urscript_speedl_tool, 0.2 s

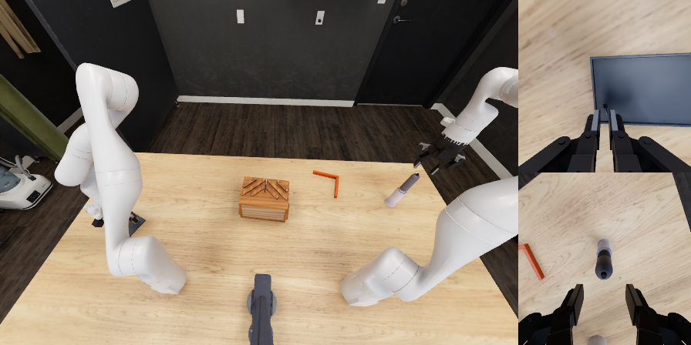R 626 552 488, 0 100 0, 84 0 -55, 50. L -538 771 385, 11 99 -4, -86 11 50, 10. Camera 1581, 0 77 64, 100 0 0

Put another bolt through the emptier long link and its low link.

speedl(in_tool([0.000, 0.000, 0.000, 0.00, 0.00, 0.00]), a=5) # right
rq_move(106) # right
speedl(in_tool([0.027, 0.005, 0.035, 0.16, 0.05, -0.13]), a=5) # left
rq_move(225) # left
